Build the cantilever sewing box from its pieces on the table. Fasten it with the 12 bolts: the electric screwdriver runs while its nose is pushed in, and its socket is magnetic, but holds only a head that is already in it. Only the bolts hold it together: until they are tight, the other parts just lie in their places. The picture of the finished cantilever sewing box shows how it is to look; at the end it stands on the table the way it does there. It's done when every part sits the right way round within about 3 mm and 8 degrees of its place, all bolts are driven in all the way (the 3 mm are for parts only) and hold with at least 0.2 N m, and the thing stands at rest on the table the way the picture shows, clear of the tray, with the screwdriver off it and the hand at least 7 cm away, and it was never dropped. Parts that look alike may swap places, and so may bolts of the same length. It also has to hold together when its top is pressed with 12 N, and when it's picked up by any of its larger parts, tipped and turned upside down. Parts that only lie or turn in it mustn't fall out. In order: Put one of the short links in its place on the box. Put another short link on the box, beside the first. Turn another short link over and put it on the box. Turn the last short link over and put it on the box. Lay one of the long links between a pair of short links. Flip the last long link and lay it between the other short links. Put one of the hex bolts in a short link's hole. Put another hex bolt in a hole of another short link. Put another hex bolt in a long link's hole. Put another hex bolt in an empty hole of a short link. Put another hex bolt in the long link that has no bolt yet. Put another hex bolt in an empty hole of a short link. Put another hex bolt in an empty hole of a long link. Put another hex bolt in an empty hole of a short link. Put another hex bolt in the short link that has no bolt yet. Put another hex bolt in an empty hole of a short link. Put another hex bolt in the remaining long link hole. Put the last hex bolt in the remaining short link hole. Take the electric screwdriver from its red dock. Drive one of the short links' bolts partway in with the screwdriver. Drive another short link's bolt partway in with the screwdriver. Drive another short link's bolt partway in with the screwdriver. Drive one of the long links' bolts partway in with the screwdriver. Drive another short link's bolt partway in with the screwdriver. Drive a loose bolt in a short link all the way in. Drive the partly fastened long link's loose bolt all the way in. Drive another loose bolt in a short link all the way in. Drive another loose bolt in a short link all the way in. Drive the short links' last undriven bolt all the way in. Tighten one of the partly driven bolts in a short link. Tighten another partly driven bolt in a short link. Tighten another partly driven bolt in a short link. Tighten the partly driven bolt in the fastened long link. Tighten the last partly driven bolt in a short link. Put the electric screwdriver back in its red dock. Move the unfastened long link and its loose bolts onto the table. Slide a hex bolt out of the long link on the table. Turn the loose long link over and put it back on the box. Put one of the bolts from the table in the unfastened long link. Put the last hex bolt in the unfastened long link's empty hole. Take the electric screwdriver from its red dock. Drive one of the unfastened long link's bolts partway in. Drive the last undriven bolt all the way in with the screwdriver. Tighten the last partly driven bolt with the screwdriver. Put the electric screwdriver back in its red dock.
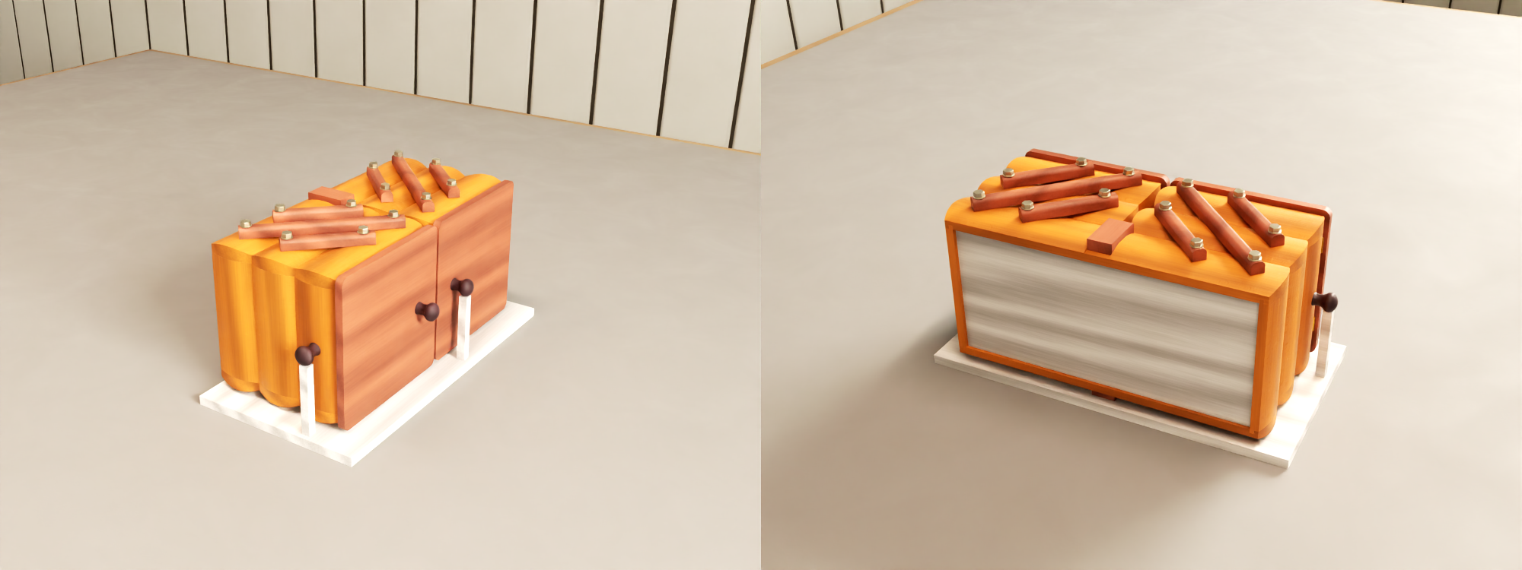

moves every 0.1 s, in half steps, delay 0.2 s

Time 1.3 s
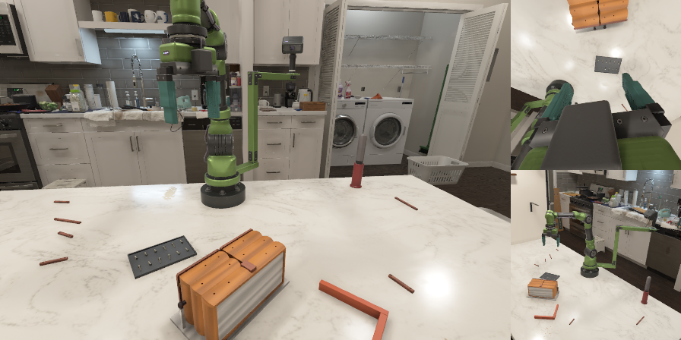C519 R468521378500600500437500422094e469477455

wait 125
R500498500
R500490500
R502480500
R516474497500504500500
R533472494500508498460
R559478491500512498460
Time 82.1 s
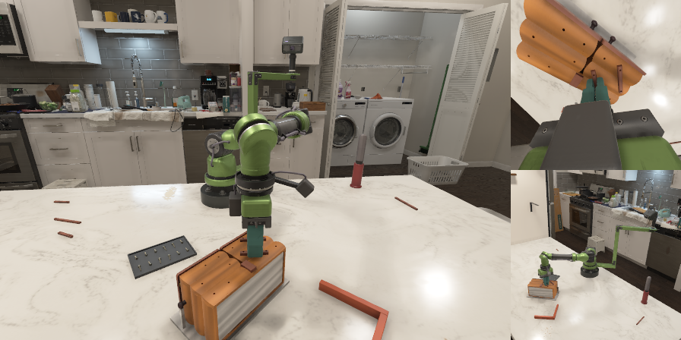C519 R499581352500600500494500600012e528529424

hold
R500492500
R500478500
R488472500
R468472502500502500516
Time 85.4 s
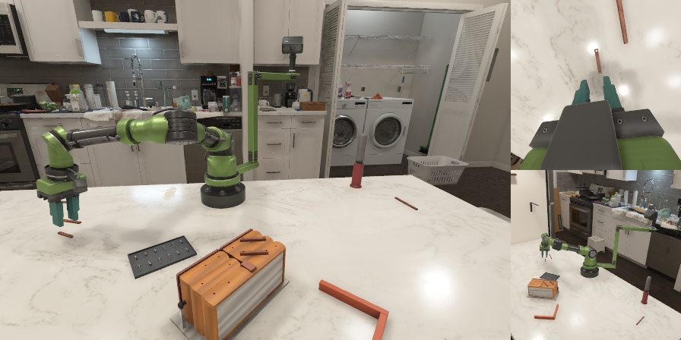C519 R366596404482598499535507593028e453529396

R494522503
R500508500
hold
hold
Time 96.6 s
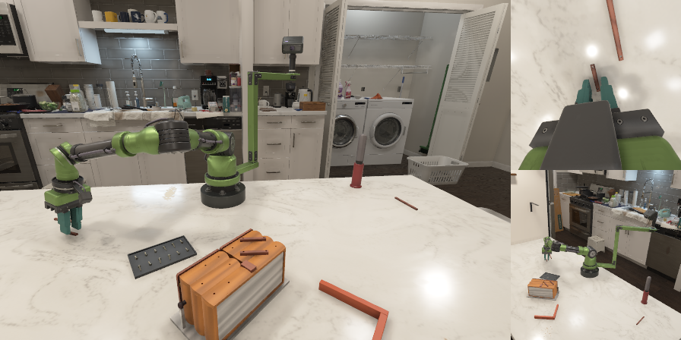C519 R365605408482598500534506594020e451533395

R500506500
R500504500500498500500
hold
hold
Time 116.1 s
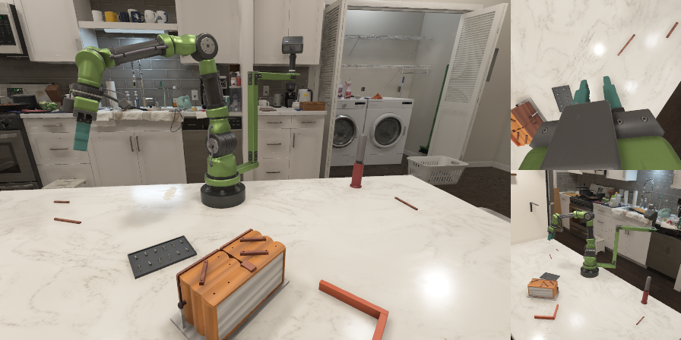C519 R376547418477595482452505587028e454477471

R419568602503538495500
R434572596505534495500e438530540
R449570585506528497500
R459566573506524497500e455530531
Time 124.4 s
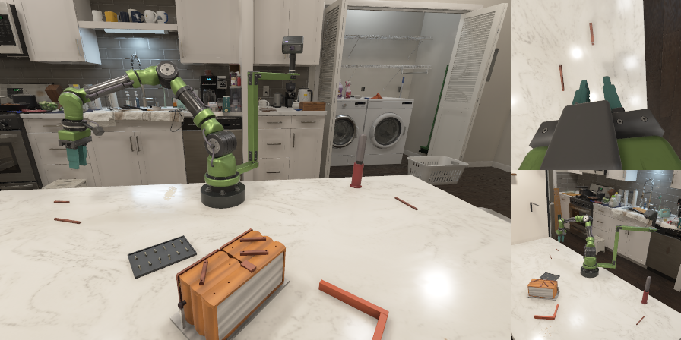C519 R342572458488599500498500600028e418498490

R440576497501508494500
R451584499
R465580500500502502500
R480570502501502504500
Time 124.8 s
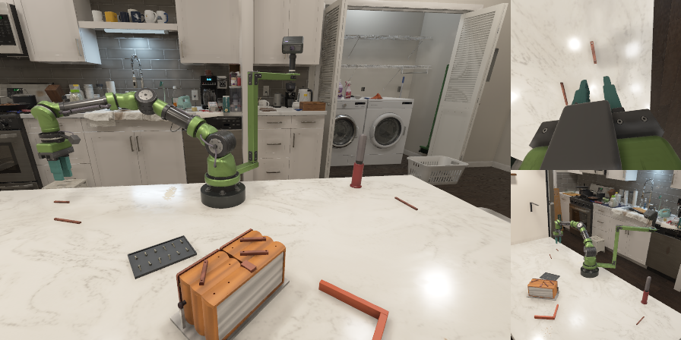C519 R328585458501600500504500600028e400521484

R492550501
R498532500
R498514500
hold
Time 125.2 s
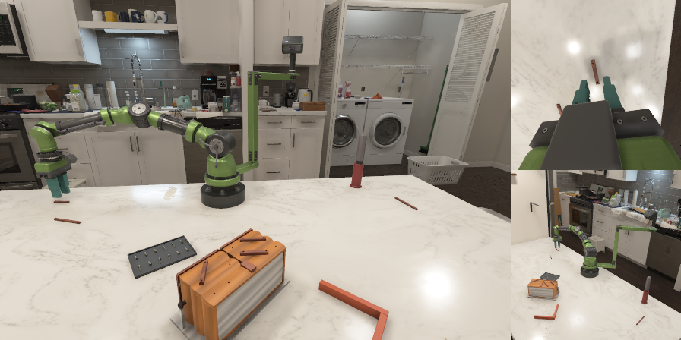C519 R323600458500600500505500600028e396530482

hold
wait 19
R500502498500500500492
R501508492
R501512484
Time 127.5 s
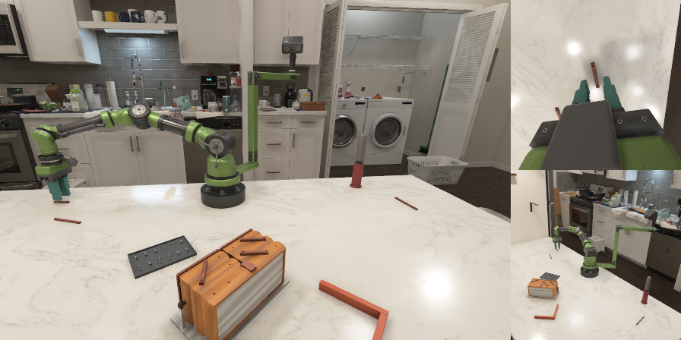C519 R323602458500600500505500600028e395531482

R501514482
R497512486
R497512494
R498512502
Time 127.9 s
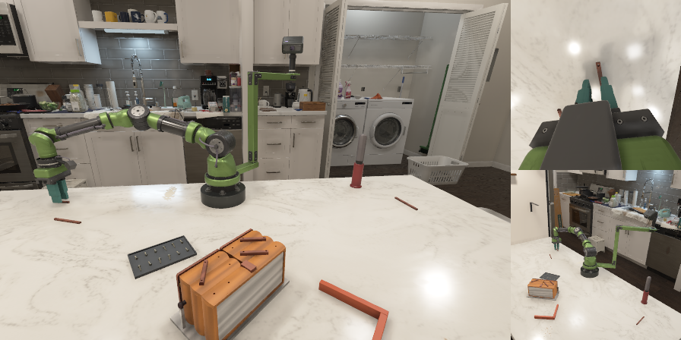C519 R323604455500600500505500600020e395532481

R501506508
R502504512500500498500
R501504514
R501504514
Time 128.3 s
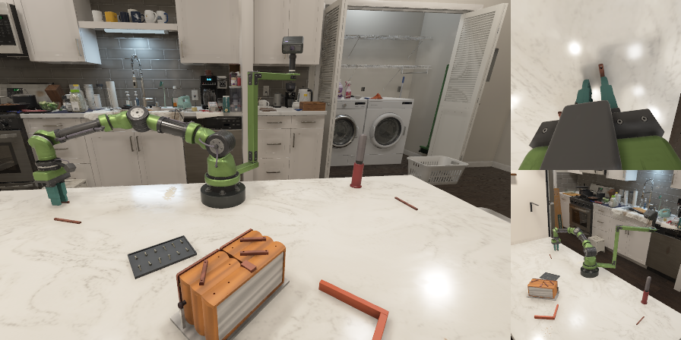C519 R322606455500600500505500600020e395533481

R503504514
R502498510
R499488508
R499486506
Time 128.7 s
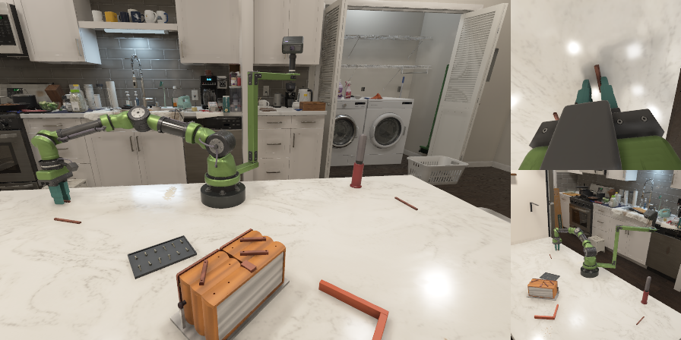C519 R323606458501600500505500600020e395533483

R501492504
hold
hold
hold
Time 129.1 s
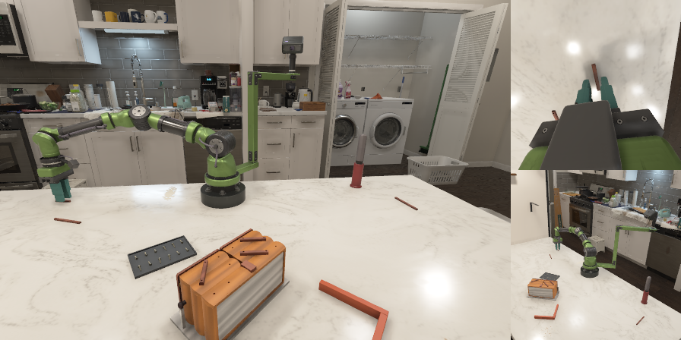C519 R323604459501600500505500600020e395532483

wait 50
R499500496
R500500488
R498500480
R498502478
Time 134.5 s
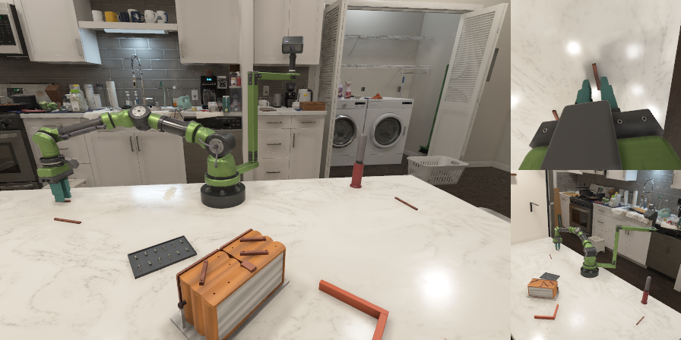C519 R323604458501600500505500600020e395533483

R499506486
R500508498
R499508506
R502504510
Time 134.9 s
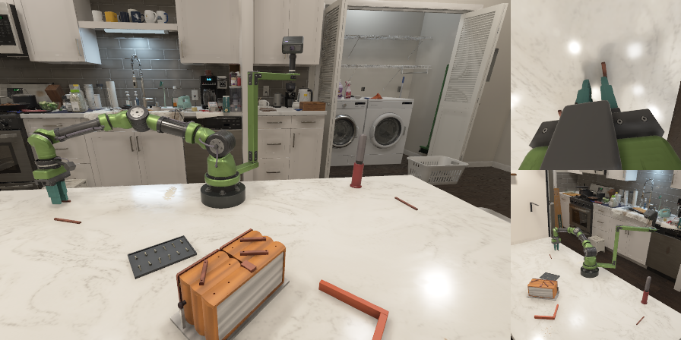C519 R323605455501600500505500600020e394534480

R502502512
R503504514
R503506514
R502508512
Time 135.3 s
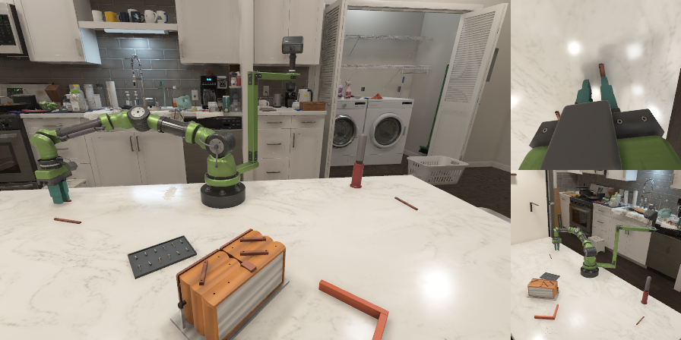C519 R323605457500600500505500600020e395533482

R500500512
R501494518
R501490516
hold
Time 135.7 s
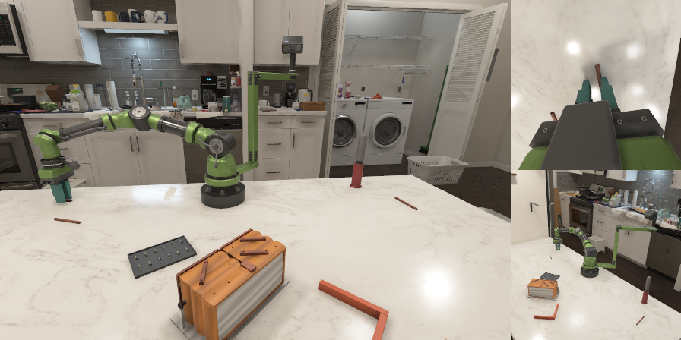C519 R323606460501600500505500600020e395533483

hold
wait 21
R500506500
R500510500
R500510502
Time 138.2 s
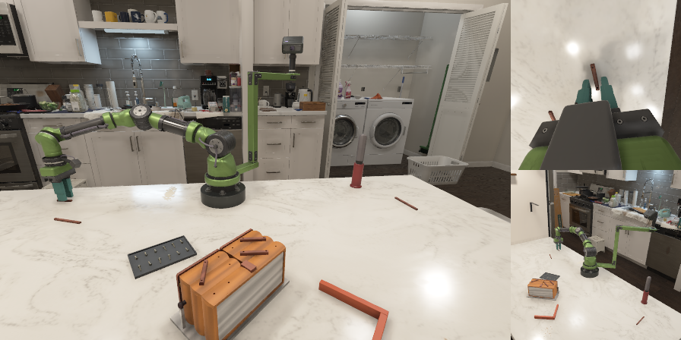C519 R323605461501600500505500600020e396532484

R500508502
R500506500500502500500
hold
hold
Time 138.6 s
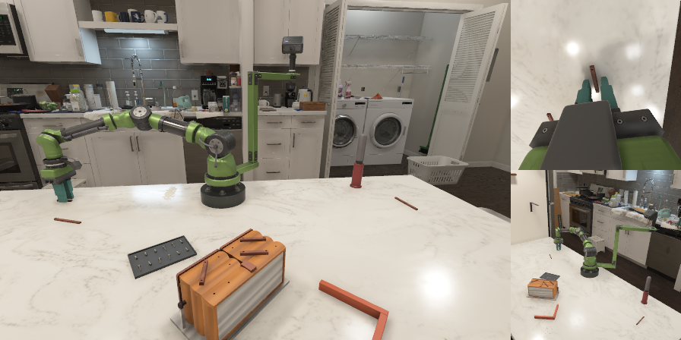C519 R323606461501600500505500600020e395533485

R502500500500500500479
hold
R500500500
hold
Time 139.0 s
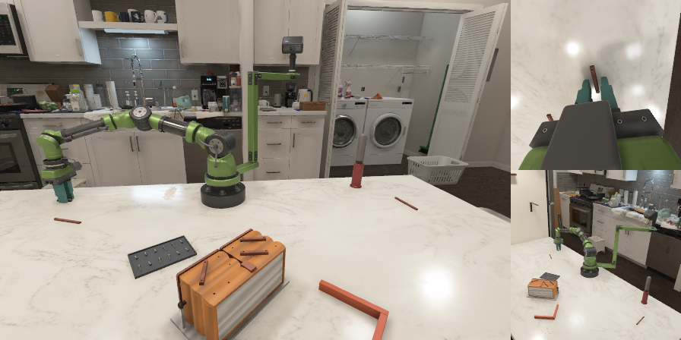C519 R323607461501600500506500600020e395533485

hold
hold
hold
hold
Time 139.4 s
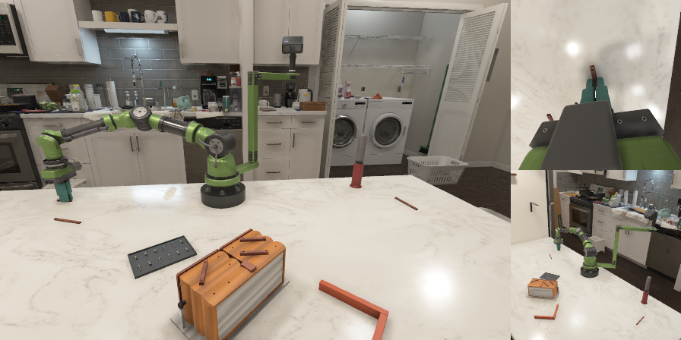C519 R323607461501600500506500600007e395533485

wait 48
R500496500
R500490502
R500476500
R502460500500498502500
R513440494
R528422489498496502500
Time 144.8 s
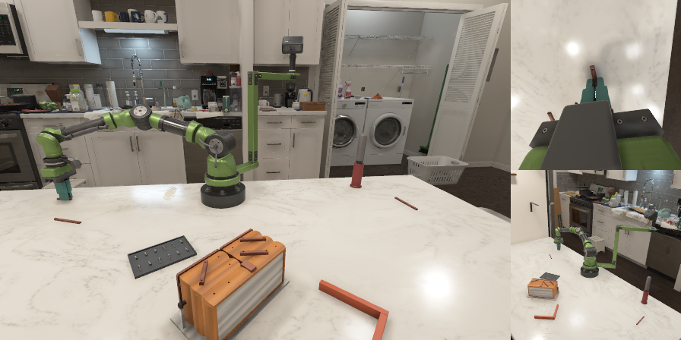C519 R323604461501600500506500600007e396532485

R547418481499494504500
R563426476501494506500
R574442470501494506500e553432533
R583454466499494504500
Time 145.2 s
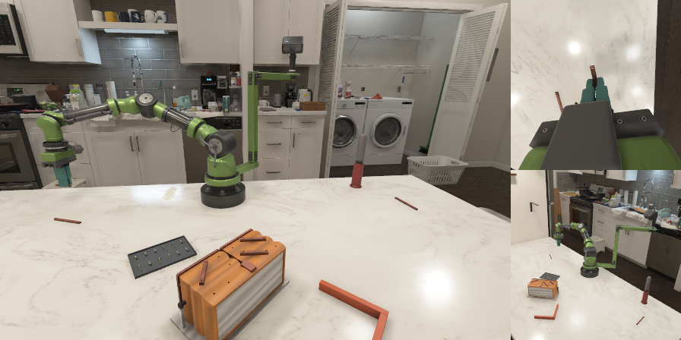C519 R329589459497600500503500600007e402519489

R587464466499494504500
R588472461499494506500
R584480462499494506500
R577486467499492504500
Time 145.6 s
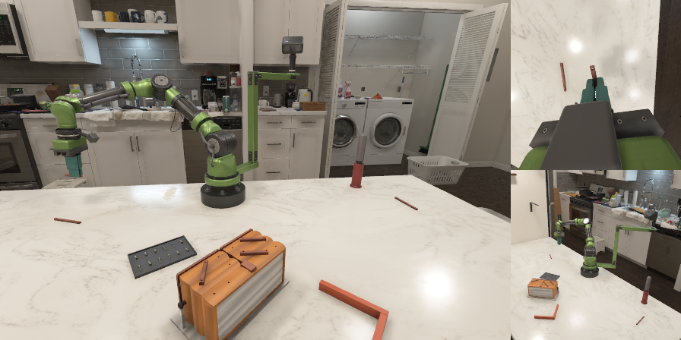C519 R347578452492600500498500600007e414505495

R558492475499494504500
R538496483501496504500
R519500492500496502500
R508500497
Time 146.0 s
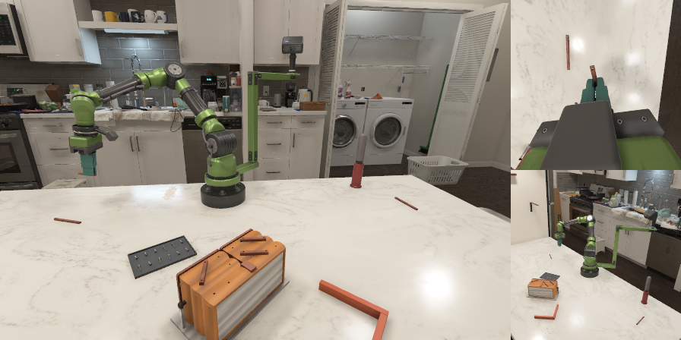C519 R364575445487599499493500600007e426495496

hold
hold
hold
hold
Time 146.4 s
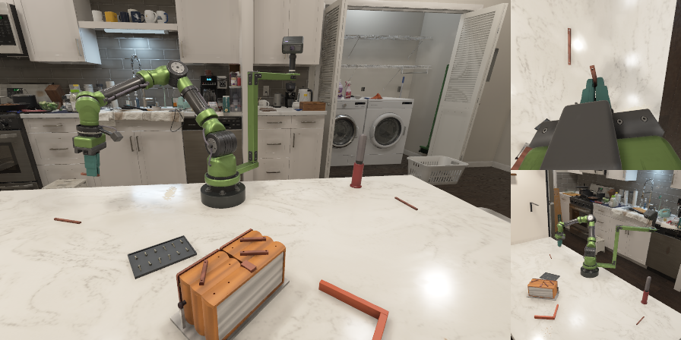C519 R365575444487599499491500600007e426495497

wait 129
R500498500
R504488501
R508474501498498500500
R512462498498496502500e531474490
R515452495498494502500e543464478
R523444492500492502500e550460472
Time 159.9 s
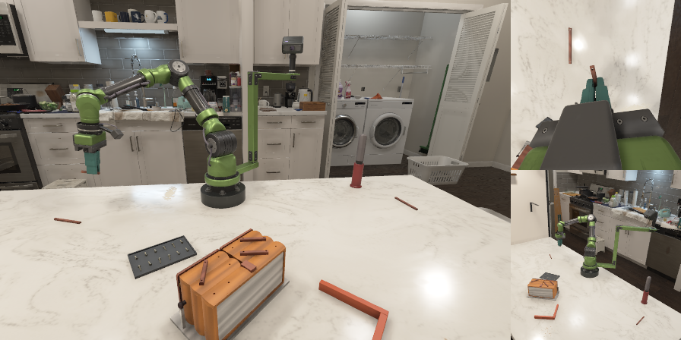C519 R367571444486599498490501600007e430492496

R528438485500490502500e557460467
R532438478498488500500e563460458
R537440471498486500500e566462449
R542446462500484502500e568466441
